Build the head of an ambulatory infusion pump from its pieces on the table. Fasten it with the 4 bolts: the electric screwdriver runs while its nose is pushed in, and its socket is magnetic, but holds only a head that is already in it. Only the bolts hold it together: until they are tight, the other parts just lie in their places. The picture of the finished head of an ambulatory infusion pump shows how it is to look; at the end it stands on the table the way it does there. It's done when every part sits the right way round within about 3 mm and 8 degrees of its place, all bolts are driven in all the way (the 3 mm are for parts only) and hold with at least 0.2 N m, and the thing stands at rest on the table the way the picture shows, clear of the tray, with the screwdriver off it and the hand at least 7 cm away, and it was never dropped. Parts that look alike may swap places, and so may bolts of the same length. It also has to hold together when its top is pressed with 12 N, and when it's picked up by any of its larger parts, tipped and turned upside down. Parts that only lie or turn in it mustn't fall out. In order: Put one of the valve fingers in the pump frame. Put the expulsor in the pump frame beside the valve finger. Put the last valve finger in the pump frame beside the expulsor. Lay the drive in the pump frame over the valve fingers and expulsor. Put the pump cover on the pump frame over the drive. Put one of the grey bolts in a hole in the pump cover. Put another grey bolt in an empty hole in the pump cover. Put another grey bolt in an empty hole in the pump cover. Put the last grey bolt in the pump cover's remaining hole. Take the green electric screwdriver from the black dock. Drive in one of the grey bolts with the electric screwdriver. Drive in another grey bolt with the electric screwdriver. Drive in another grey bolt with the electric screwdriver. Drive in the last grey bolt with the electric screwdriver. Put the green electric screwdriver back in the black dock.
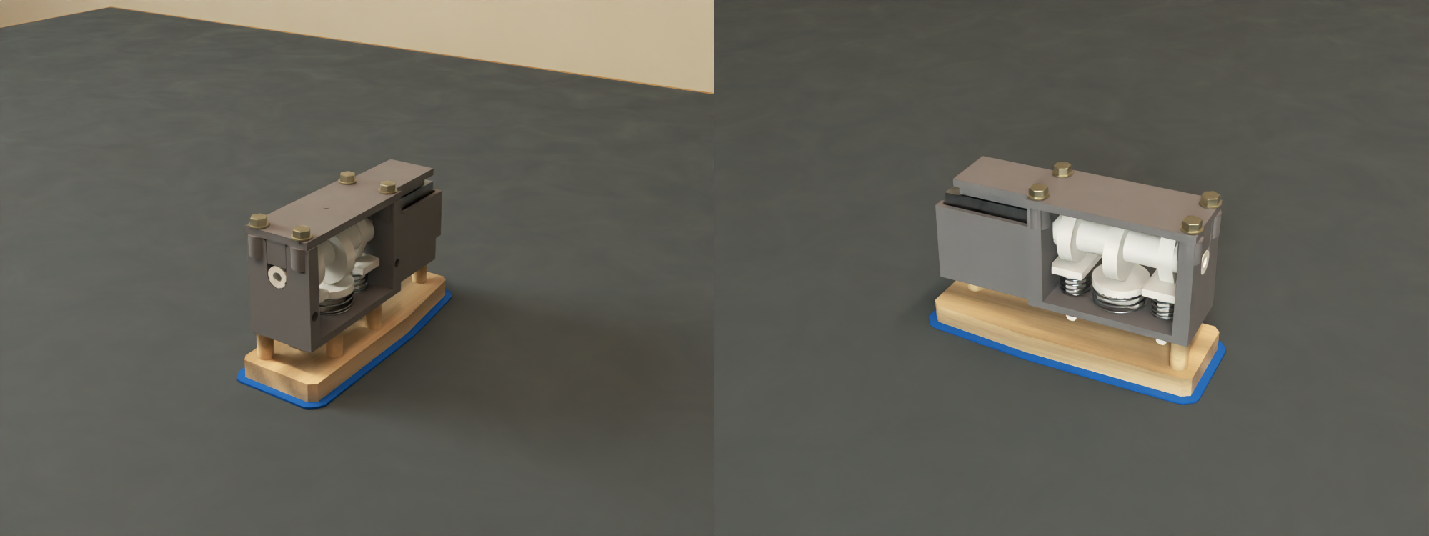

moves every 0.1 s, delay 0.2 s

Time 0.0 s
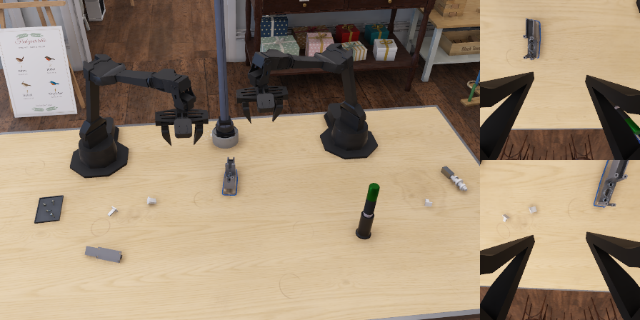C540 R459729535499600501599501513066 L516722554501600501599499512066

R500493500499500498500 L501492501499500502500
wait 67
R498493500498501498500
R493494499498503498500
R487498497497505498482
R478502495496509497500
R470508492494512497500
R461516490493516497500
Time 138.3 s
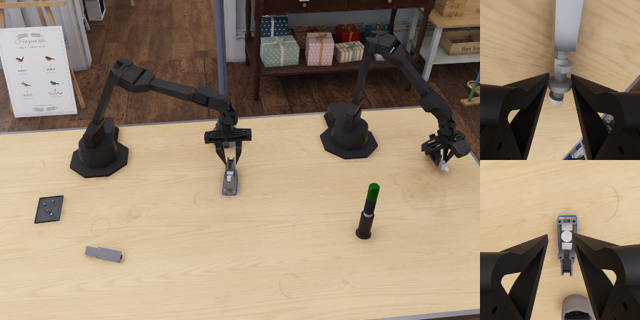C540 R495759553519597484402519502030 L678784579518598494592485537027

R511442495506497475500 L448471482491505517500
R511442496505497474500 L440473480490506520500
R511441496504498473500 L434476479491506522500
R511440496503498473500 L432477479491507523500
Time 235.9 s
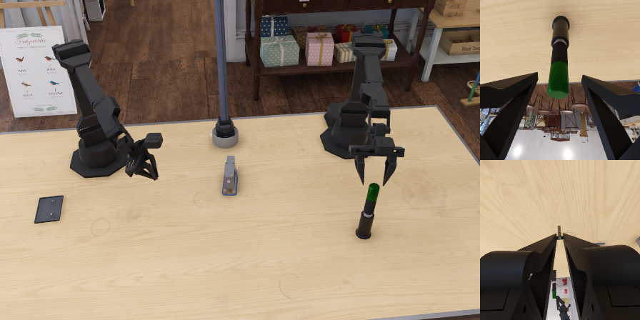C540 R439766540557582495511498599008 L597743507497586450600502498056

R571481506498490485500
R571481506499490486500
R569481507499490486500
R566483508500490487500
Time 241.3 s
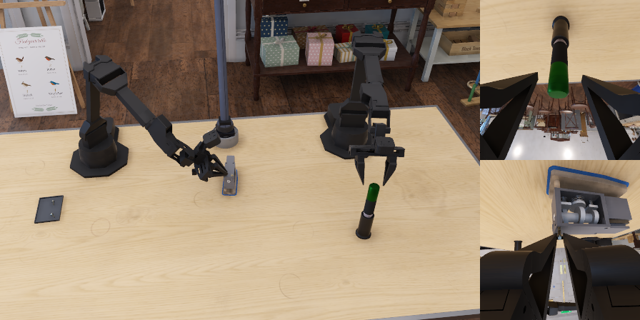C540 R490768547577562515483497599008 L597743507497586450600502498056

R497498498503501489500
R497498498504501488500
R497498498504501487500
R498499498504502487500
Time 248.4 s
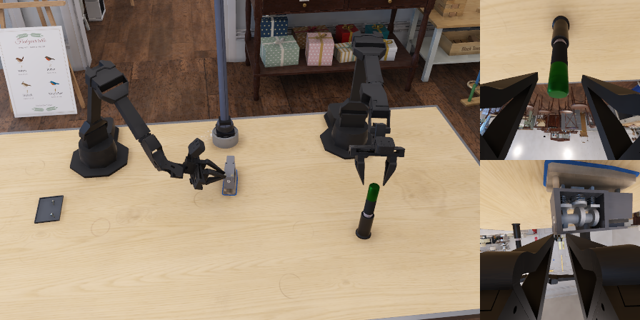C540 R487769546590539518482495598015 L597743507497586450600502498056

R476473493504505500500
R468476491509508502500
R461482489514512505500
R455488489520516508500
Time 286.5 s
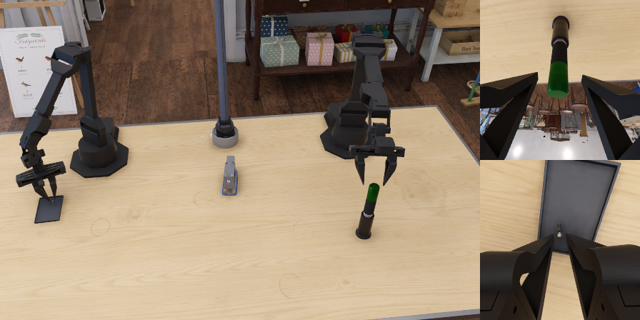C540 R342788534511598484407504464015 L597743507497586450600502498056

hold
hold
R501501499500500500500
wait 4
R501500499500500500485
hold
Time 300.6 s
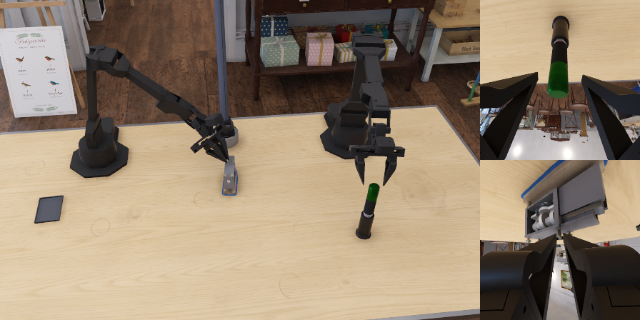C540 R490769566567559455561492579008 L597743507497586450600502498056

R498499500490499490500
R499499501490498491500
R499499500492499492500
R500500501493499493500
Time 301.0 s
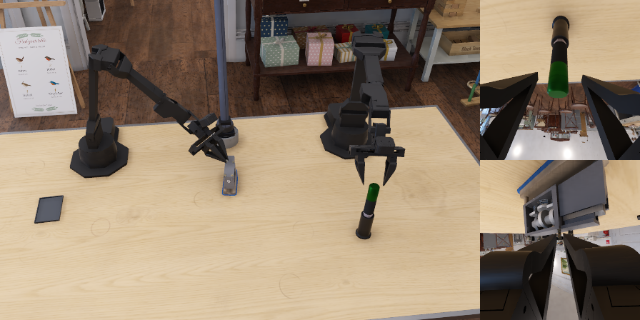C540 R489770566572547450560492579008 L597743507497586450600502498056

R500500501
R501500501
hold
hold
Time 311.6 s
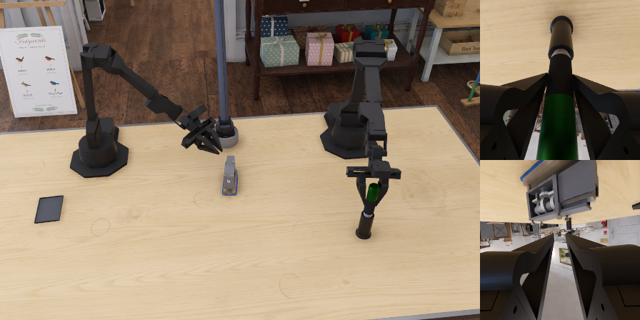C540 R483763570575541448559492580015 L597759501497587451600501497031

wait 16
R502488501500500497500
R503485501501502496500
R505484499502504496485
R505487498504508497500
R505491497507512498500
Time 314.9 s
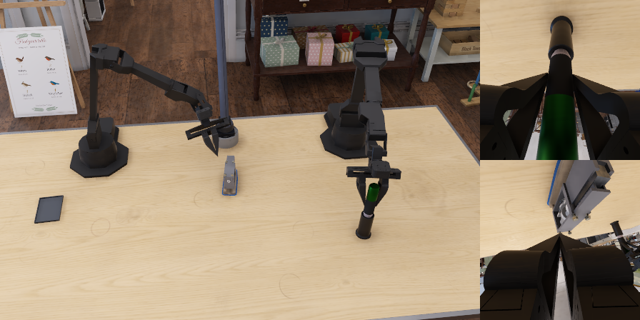C540 R482764566535567434594475524000 L597759501497587451600501497031

R500496496514522499500
R500496497514522499500
R500496498514522499500
R501495498515522499500
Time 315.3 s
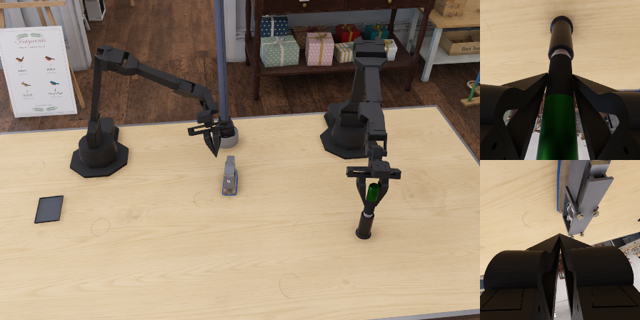C540 R481765565519577439597474497000 L597759501497587451600501497031

R501495497515522498500
R501495497515522498500 L500494498
R501495497515522498500 L500490496498499501500
R501495498515521498500 L500484495497499501500
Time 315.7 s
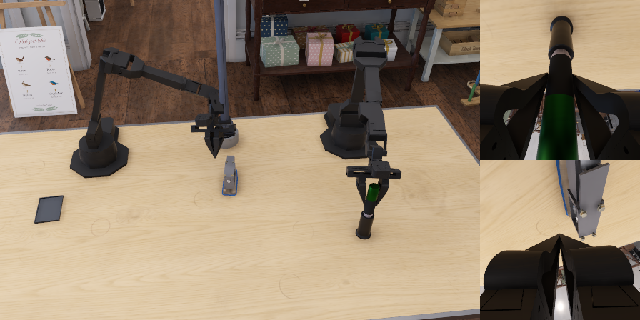C540 R480765564505586450593477470000 L597759501497587451600501497031

R501495498515521498500 L500474495495499501500
R501495498515521498500 L500464495494500501500
R502495498515521498500 L500458495
R502494498515521498500 L500452496
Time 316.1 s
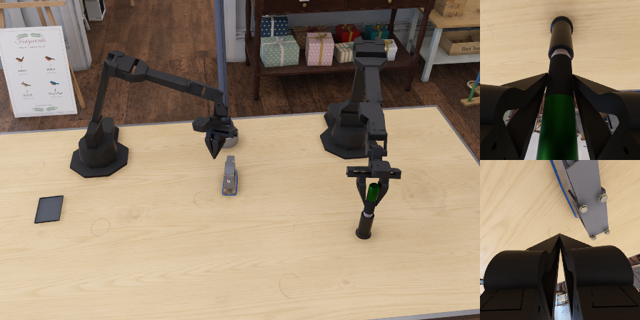C540 R479766564495593465583484446000 L597758501497587451600502497031

R502494498515520497500 L500449497
R502494498515520497500 L500447497
R502494498514520496500 L500443498
R503494498515521497500 L500440498
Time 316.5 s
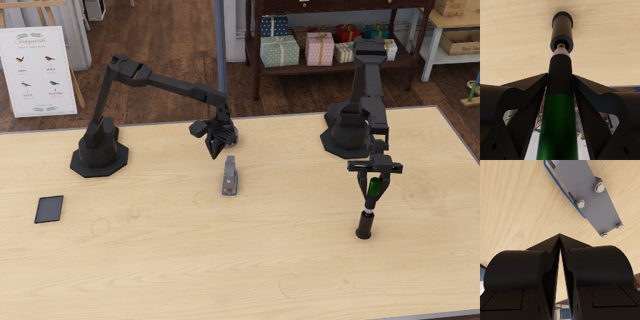C540 R479766563489598483568495427000 L596751501497587451600502497031

R503494498515521496500 L500437500
R503494498515521496500 L499436501
R502495498515520496500 L493438505494502500500
R502497498515520496500 L486443509494505500500
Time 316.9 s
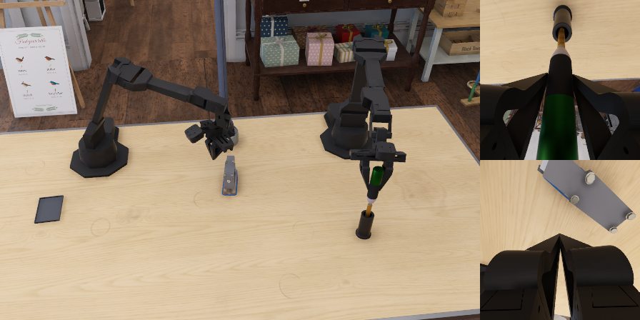C540 R479766563489599499552505414000 L596741501497587451600502497031

R502497499515520496500 L475454516495508500500
R502495498515521495500 L465464521496511501500
R502490498515521494500 L456472526496514501500
R503485498514520492500 L450476530496516501500
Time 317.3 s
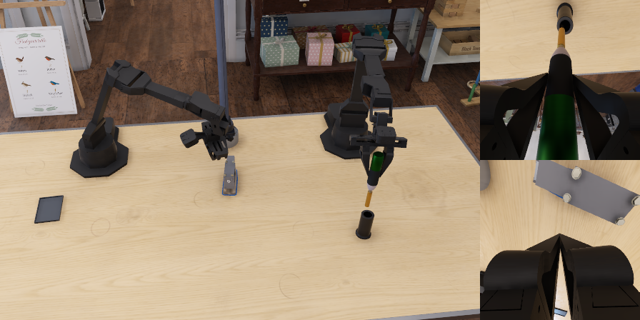C540 R479766563494598520529521407000 L592729504495587451600501492031

R503483498514520491500 L447481533496517501500
R503482498513520491500 L446483534496518501500
R503482498513521491500 L447484534496518501500
R504483498514521491500 L448484534497518501500
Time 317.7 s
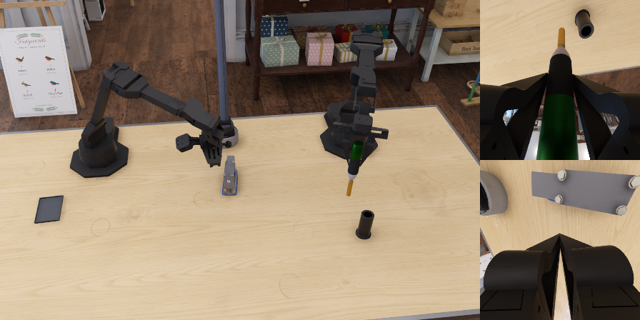C540 R479766562505593536509536407000 L577726512487587453597502475031

R504484498514521490500 L448484534497518502500
R504484497513521490500 L448483534497518502500
R504484497513521490500 L447480534495517503500
R504484496513521490500 L446478533495517503500
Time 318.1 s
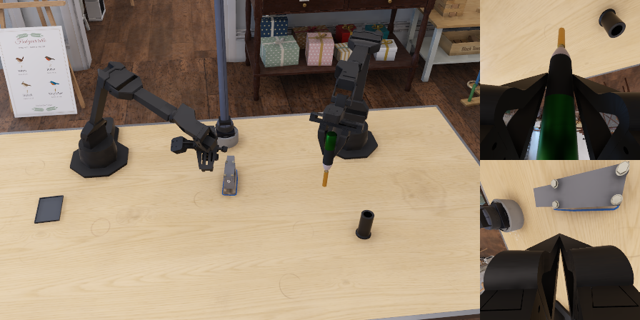C540 R479766562519586548491550414000 L560726522478587457590501457031

R504484496513521490500 L445484532496518502500
R504485496513521490500 L445489530498518502500
R504484496512521490500 L445490529498518502500
R504484495512521489500 L444491529499517502500
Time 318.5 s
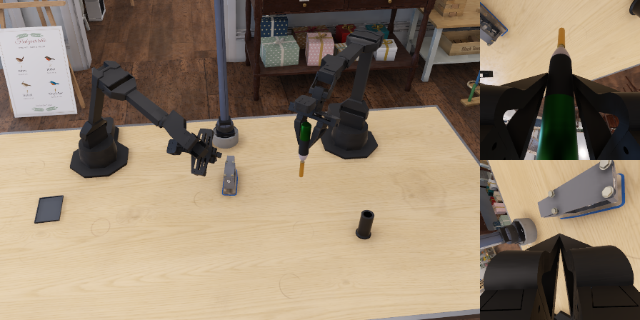C540 R480765561537575554477564427000 L542725532470587461580501440031

R503485495512521489500 L444489530498517502500
R503485494512522489500 L445487531498518502500
R503485494512522489500 L445487531498518502500
R503485494512522489500 L445487531498518502500
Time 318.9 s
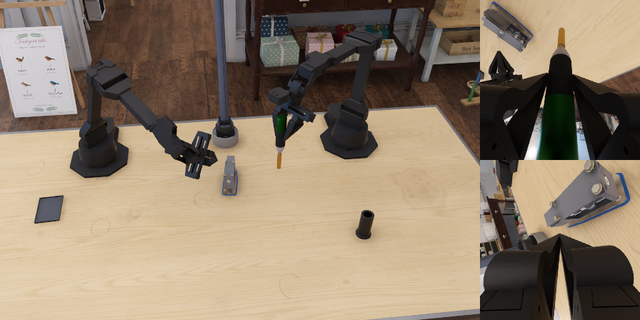C540 R481765560555563555468576443000 L525725541463587468567502426031

R503485493511522489500 L445487531498518502500
R503485493511522489500 L445487532499518503500
R503486492511522489500 L446487532499517503500
R503486493511522489500 L448488531499516503500
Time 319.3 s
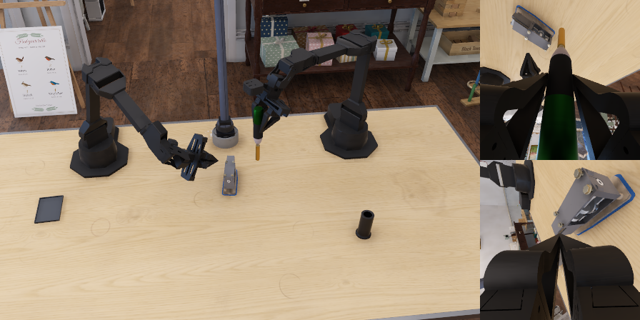C540 R481764559572550548464586463000 L508724551458587476551501414031

R502486493511522489500 L453491528498515503500
R502486494511521489500 L460496523498513504500
R501487494509519490500 L471504517499509503500
R501488495507516491500 L481510511499506502500
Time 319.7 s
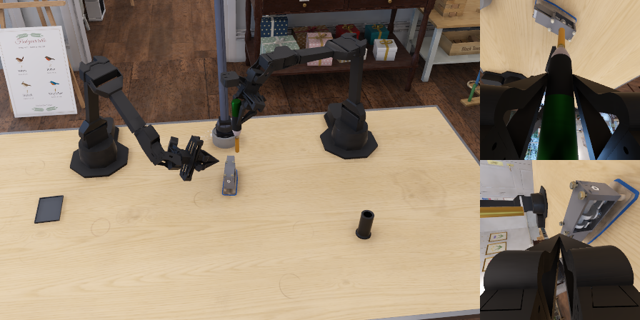C540 R482764557586537536467593483000 L492725560454587484535501406031

R500488496505512493500 L489512506
R500488497503509495500 L495510503
R501488498502506496500 L499499502499500504500
L501488501498500505500
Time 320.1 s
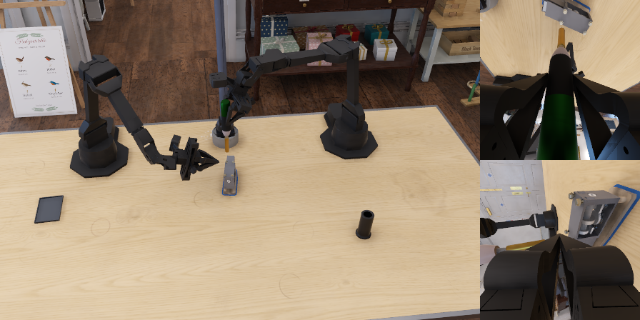C540 R482763555593529524471596496000 L486730564453587487528501404031

L502483501498500506500
hold
hold
hold
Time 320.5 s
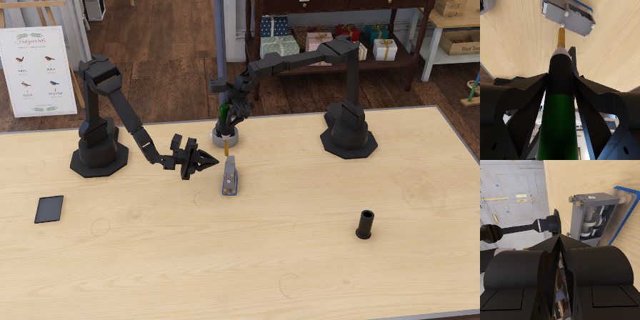C540 R482763555594527521472596499000 L486734564453588487528501404031

hold
L502477500
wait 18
R503492500
R507496500499500498500
R512500500
R518504501500500499500
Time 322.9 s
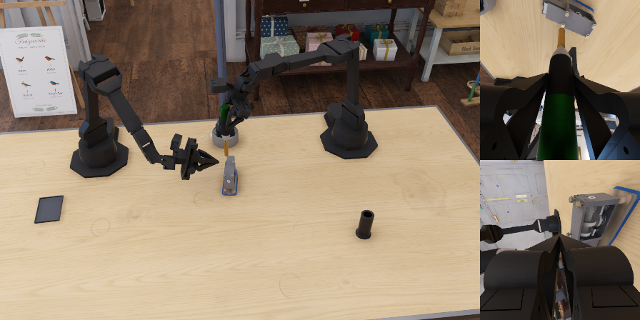C540 R482763555594527521472596499000 L486733564453587488528501404031

R520504501
R521503502
R519502501
R516502500
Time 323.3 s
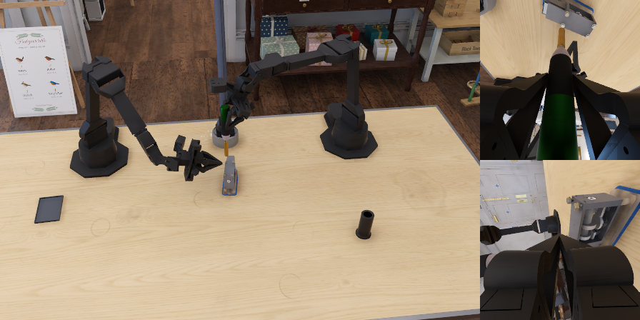C540 R486766556594527521472596499000 L486733564453587488528501404031

R513500500
R510498499
R508496499
hold
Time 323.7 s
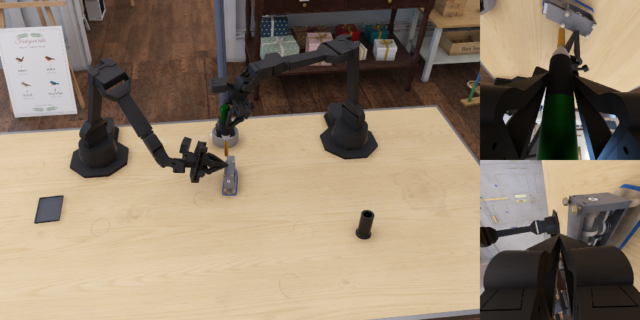C540 R490769557594528521472596499000 L486733564453587488528501404031

hold
hold
R505493498499499498500
hold
hold
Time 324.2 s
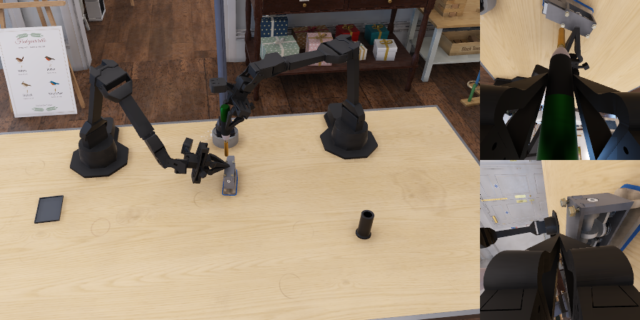C540 R491769557594528521472596499000 L486733564453587488528501404031

hold
hold
R503493498
hold
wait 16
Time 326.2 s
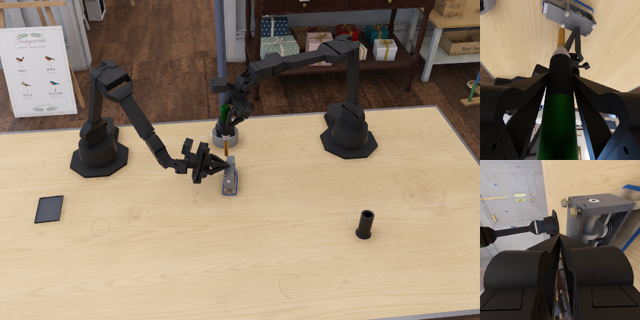C540 R491769557594528522472596499000 L486733564453587487528501404031

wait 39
L501480499
L501484498498499504500
L501490497498498504500
L501494497
L501496497
L500495499498500504500
L500494499
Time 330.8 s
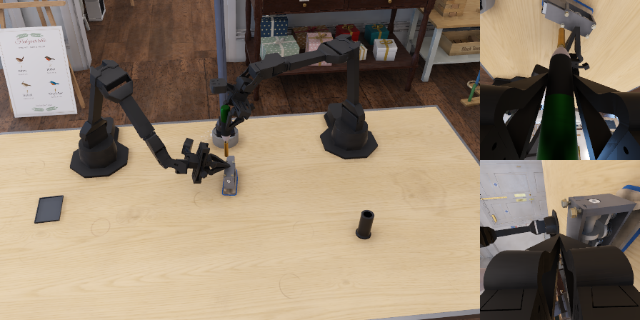C540 R491769557594528522472596498000 L486735564453587487529501404031

L500493500
L500491500
L500490500
L499489500
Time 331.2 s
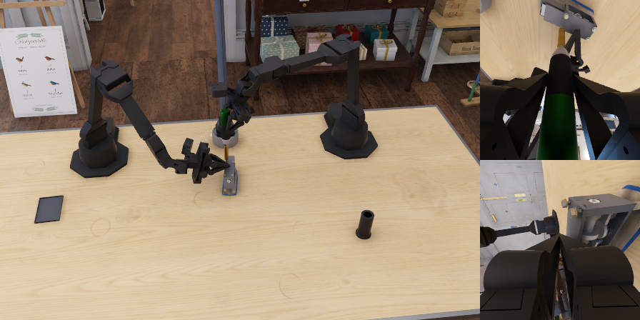C540 R491769557594528522472596498000 L486738564453587487529501404031

L499492500499500503500
L499495499
L499496499500500502500
L499497499
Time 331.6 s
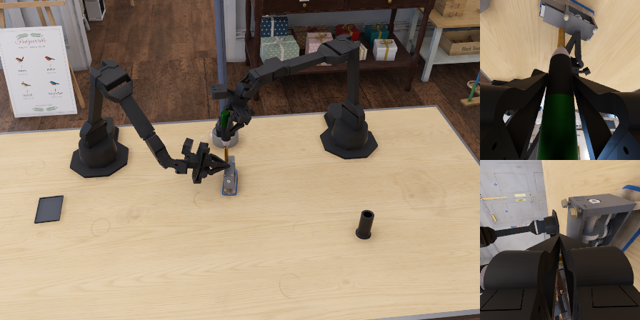C540 R491769557594528522472596498000 L486739564453587487529501404031

L499498500500500501500
L499499500
L500500500500500500500
L500501500
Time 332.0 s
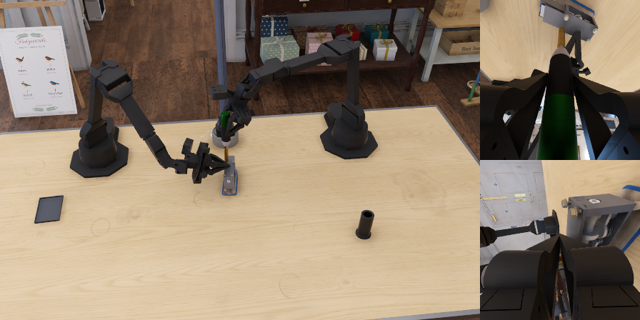C540 R491769557594528522472596498000 L486739564452587487529501404031

L500502500
hold
hold
hold
hold
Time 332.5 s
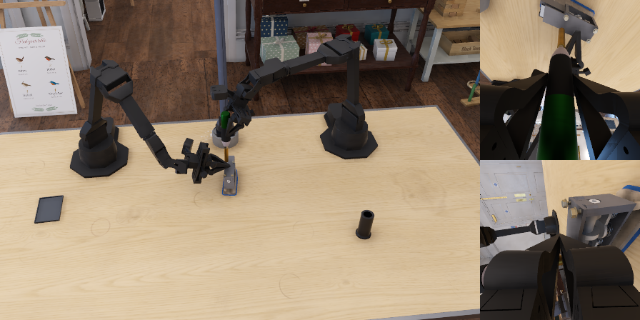C540 R491769557594528522472596498000 L486740564452587487529501404031

hold
L501502499500500499500
L502502500
L502503500
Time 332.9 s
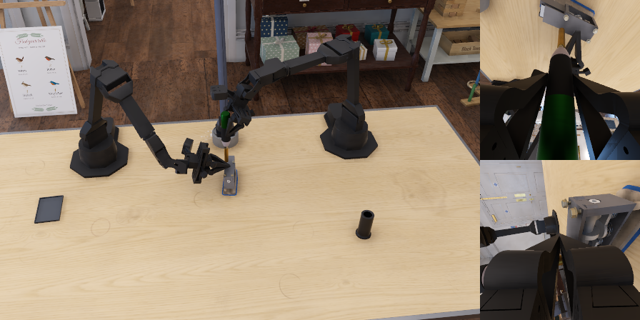C540 R491769557594528522472596498000 L486740564452587487529501404031

L502503501501500499500
L502502502
L501500502
L500499501
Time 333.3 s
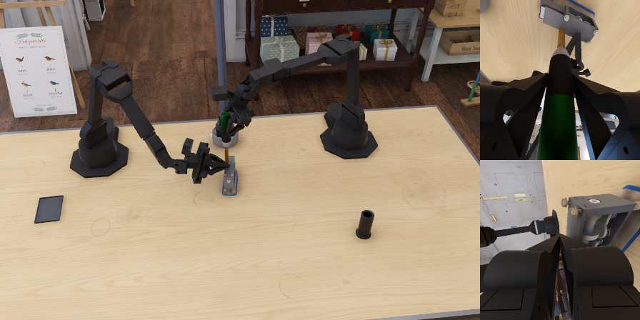C540 R491769557594528522472596498000 L486740564453587487529501404031

L499499500500499501500
L500500500500500500500
L501500500500500499500
L502501500
